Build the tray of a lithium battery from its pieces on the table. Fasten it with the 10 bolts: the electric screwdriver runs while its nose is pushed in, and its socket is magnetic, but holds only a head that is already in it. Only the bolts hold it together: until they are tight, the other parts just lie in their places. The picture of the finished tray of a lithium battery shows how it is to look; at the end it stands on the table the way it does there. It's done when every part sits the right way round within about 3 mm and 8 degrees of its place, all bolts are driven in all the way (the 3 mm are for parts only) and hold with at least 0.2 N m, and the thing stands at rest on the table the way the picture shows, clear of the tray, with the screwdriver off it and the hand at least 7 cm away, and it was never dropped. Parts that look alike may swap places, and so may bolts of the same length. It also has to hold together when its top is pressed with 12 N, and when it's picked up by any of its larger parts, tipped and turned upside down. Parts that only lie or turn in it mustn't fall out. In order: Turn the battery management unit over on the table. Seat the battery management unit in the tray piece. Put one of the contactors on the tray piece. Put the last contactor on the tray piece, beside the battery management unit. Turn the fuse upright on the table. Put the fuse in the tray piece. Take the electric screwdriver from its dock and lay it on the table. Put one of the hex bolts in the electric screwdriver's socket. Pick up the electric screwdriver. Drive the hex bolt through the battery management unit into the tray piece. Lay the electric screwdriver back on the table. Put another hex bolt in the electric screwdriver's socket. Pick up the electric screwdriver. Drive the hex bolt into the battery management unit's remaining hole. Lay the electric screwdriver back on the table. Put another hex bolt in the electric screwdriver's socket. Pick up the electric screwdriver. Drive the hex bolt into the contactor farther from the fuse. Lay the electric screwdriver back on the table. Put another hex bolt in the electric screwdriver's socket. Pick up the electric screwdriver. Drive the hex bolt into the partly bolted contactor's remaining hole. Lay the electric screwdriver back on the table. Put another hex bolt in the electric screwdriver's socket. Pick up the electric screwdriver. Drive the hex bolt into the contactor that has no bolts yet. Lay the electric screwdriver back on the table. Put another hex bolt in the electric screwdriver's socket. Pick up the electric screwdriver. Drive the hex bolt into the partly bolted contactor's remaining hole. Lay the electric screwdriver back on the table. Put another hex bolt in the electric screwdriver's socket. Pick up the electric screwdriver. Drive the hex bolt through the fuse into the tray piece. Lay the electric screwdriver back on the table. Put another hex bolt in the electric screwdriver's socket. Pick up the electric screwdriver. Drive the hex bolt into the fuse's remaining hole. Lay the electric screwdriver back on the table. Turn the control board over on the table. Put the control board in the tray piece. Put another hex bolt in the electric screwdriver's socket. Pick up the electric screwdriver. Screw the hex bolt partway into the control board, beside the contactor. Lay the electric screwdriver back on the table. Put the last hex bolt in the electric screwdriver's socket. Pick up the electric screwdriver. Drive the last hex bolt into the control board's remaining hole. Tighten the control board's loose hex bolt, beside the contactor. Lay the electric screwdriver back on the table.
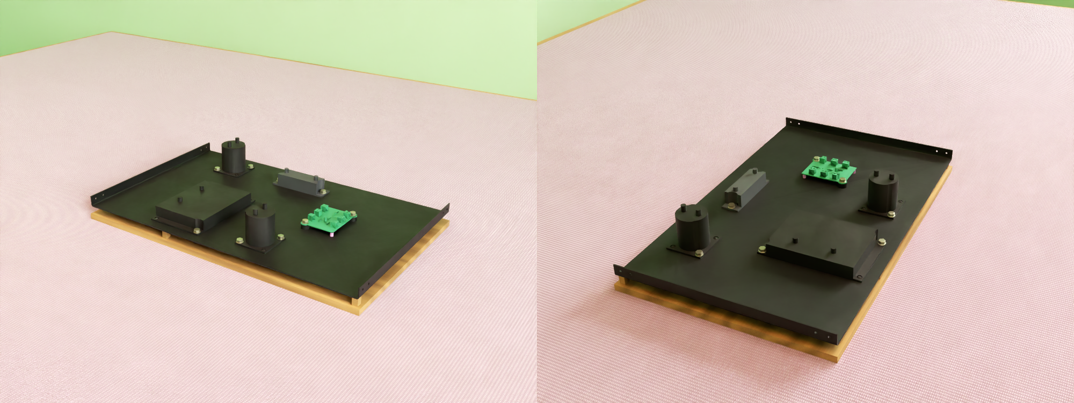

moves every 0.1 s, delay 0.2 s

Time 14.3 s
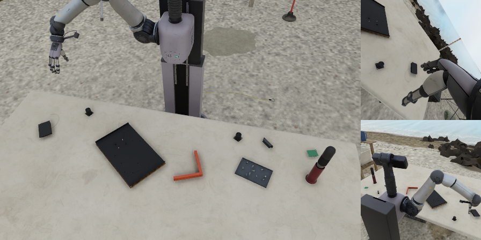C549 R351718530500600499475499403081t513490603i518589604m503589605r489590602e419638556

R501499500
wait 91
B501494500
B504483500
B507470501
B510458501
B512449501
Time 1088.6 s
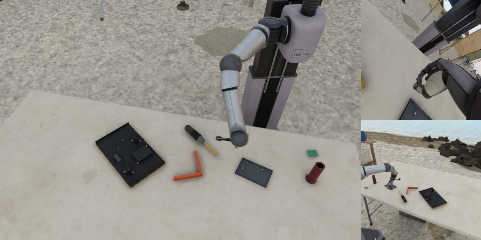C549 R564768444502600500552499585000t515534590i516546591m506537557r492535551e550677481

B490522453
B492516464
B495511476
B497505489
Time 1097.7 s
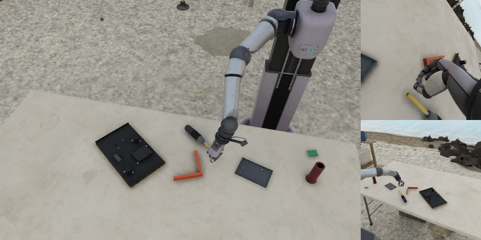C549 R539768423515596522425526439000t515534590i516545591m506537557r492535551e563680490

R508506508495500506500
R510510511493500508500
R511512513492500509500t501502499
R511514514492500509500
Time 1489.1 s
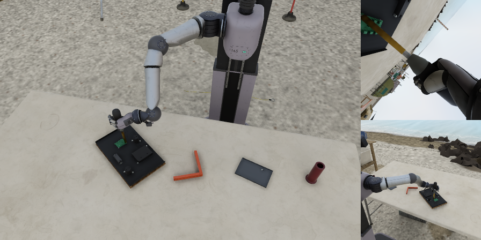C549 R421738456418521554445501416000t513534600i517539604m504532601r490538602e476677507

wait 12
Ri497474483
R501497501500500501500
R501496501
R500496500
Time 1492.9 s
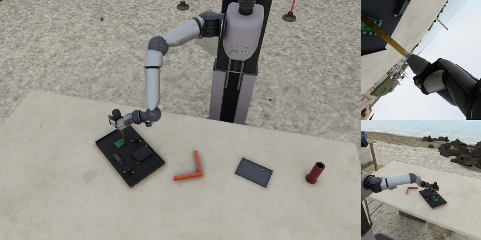C549 R421738456418519554445501416000t513534600i517539604m504532600r490538602e476677506

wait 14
R501498500
R502497500
R502496500
R503495500
R503495500
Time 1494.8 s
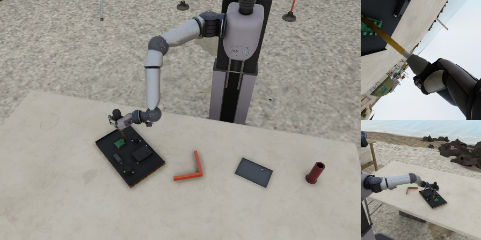C549 R422738456418520554445501416000t513534600i517539604m504532600r490538602e476677506

hold
hold
R502497501
hold
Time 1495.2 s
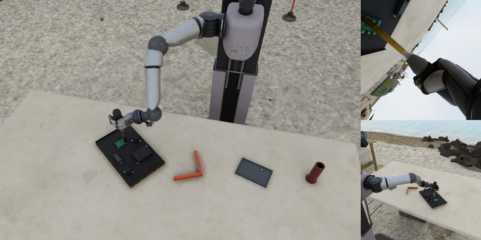C549 R422737456418520554445501416000t513534600i517539604m504532600r490538602e476677506

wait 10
R501498501
R500499501
hold
R501500501
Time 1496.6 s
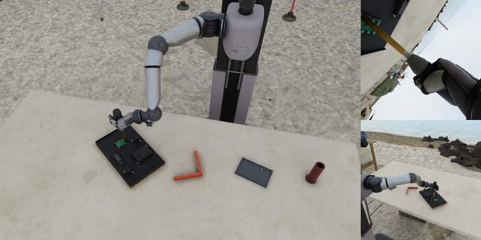C549 R422737456418519554445501416000t513534600i517539604m504532600r490538602e476677507

R501501501
R501501501
hold
hold
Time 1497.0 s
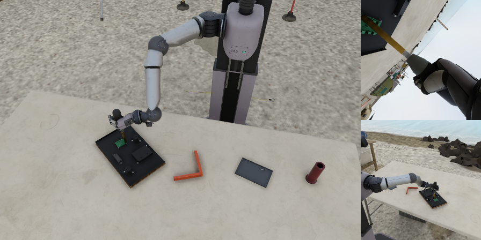C549 R422738456418519554445501416000t513534600i517539604m504532600r490538602e476677506

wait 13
R501498500
R501497500
R500496500
R500495500
hold
hold
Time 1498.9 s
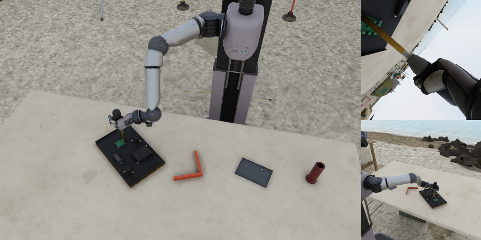C549 R421738456418520554445501416000t513534600i517539604m504532600r490538602e476677506

hold
hold
hold
hold
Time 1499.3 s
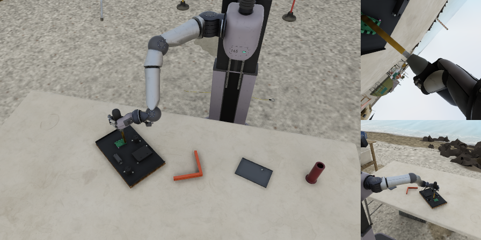C549 R421737456418520554445501416000t513534600i517539604m504532600r490538602e476677507

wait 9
R502500501
R502501501
R502501501
R502500501
hold
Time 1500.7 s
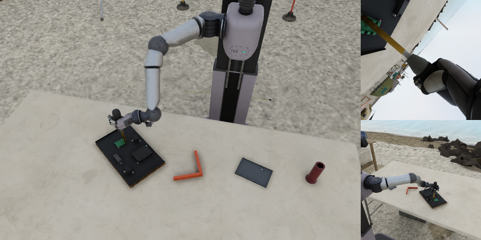C549 R421738456418519554445501416000t513534600i517539604m504532600r490538602e477677506

hold
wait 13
R502497501
hold
R502496500
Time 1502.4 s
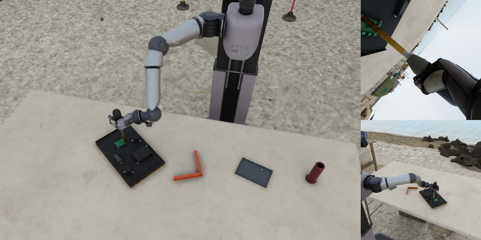C549 R422738456418520554445500416000t513534600i517539604m504532600r490538602e476677506

R503495500
hold
hold
hold
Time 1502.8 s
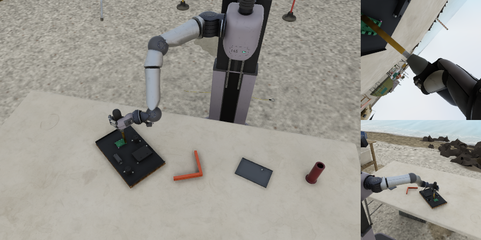C549 R422737456418520554445501416000t513534600i517539604m504532600r490538602e476677506

hold
hold
hold
R501498501
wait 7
R501498501
R501499501
R500500501
R500501501
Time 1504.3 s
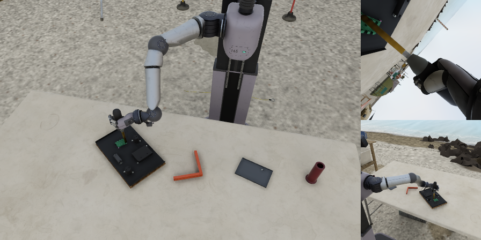C549 R422737456418520554445501416000t513534600i517539604m504532600r490538602e476677506

hold
hold
R502499501
hold
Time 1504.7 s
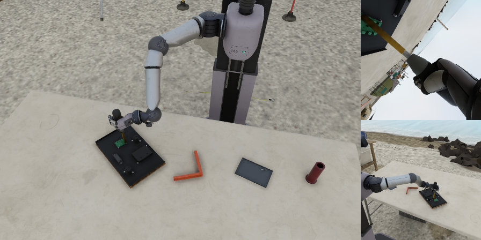C549 R421738456418520554445500417000t513534600i517539604m504532600r490538602e477677506

hold
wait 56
R498499499501500498500
R495500497502500495500
R492501495503500493500
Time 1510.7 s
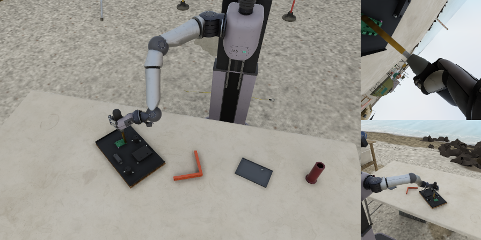C549 R422738456418520554445501416000t513534600i517539604m504532600r490538602e477677506

R491501494503500492500
R493501496
R497500498501499497500
R502499501500499501500
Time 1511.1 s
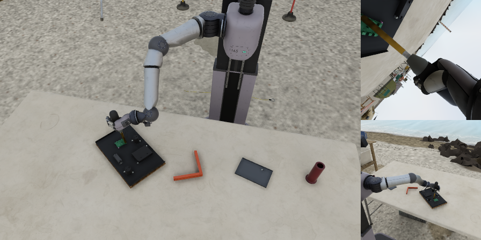C549 R419739454420525555445508417000t513534600i517539604m504532600r490538602e477677506

R507497504498500504500
R510497506497500507500
R511497506496500508500
R509498505497500506500
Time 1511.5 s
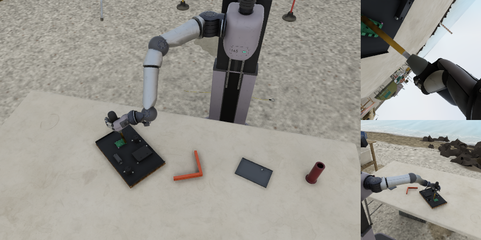C549 R419738454420524554445507416000t513534600i517539604m504532600r490538602e477677506

hold
hold
hold
hold
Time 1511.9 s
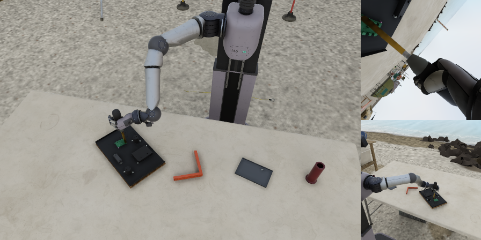C549 R421738456418521554445500416000t513534600i517539604m504532600r490538602e476677506

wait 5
R502499501
R504499503
R504500503
hold
R502501501
R502502500
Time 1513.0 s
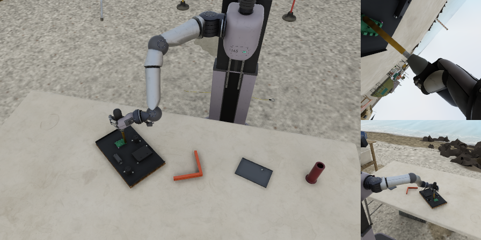C549 R422738456418521554445500416000t513534600i517539604m504532600r490538602e476677507

R502502500
R501502500
R501502501
hold
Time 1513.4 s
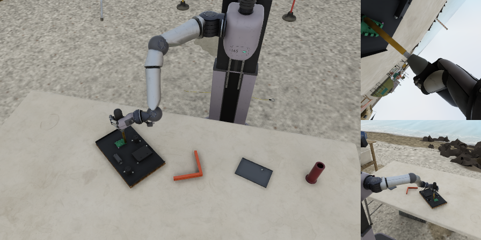C549 R422738456418521554445500416000t513534600i517539604m504532600r490538602e476677506

hold
hold
hold
hold
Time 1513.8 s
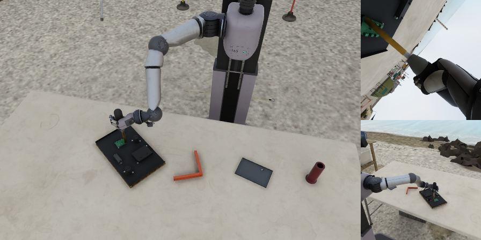C549 R422739456418521554445500416000t513534600i517539604m504532600r490538602e476677506

hold
hold
hold
hold
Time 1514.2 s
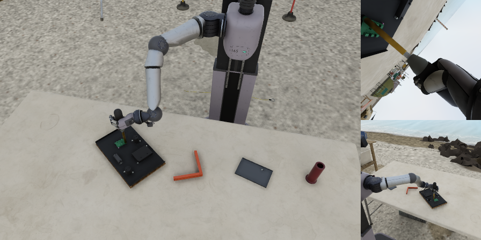C549 R422739456418521554445500416000t513534600i517539604m504532600r490538602e476677506

hold
hold
hold
hold
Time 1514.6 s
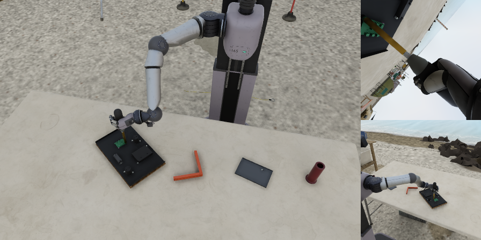C549 R422739456418521554445500416000t513534600i517539604m504532600r490538602e476677506

hold
hold
hold
hold
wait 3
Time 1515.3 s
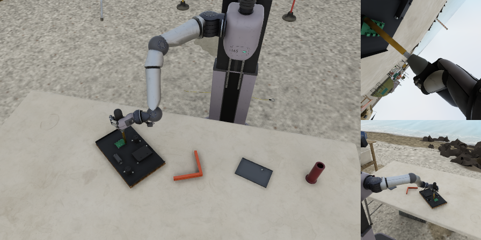C549 R422739456418521554445500416000t513534600i517539604m504532600r490538602e476677506

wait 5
R501501501
hold
hold
hold
hold
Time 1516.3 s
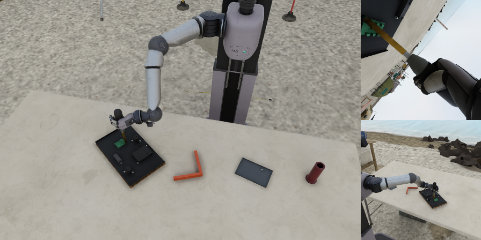C549 R422739457418521554445500416000t513534600i517539604m504532600r490538602e476677506

hold
hold
hold
hold
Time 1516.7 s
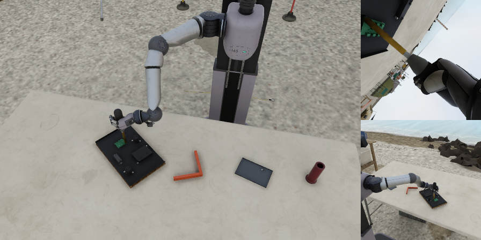C549 R422739457418521554445500416000t513534600i517539604m504532600r490538602e476677506

hold
hold
hold
hold
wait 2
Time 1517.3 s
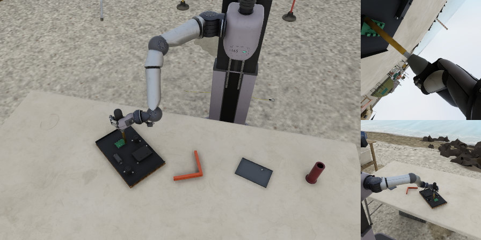C549 R422739457418521554445500416000t513534600i517539604m504532600r490538602e476677506

hold
hold
Ri497474483
hold
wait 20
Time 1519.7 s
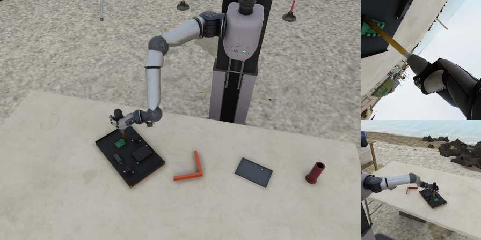C549 R422739457418521554445500416000t513534600i517539604m504531600r490538602e476677506

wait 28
R501499500
R501496500
R501492500
R501489501
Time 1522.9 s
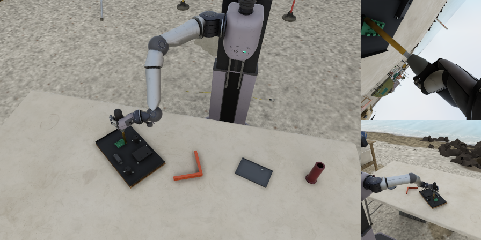C549 R422739456418521554445500416000t513534600i517539604m504531600r490538602e476677507

R501485501
R502480501m500497499
R502477501
R502473501e494488511
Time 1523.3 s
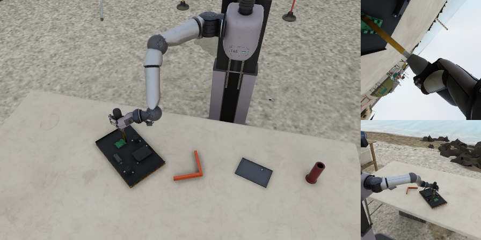C549 R422736457418520554445501416000t513534600i517539604m504531600r490538602e475674508

R502469502
R502465501
R502469501
R502481501
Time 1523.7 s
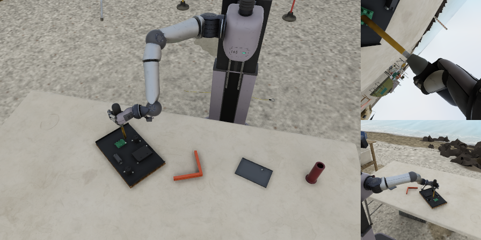C549 R422727457418520553446501416000t513534601i517539604m504531601r490538602e473669512

hold
hold
hold
hold
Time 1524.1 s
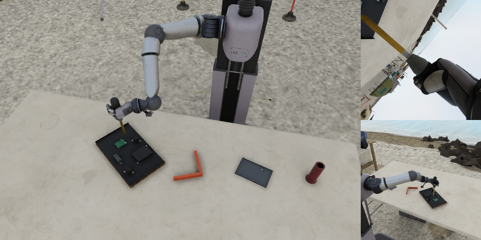C549 R423721457418520554445501416000t513534601i517539604m504531601r490538602e473667513

hold
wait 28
R512498501498501497500
R532498502494501492500
R550497504491502488500
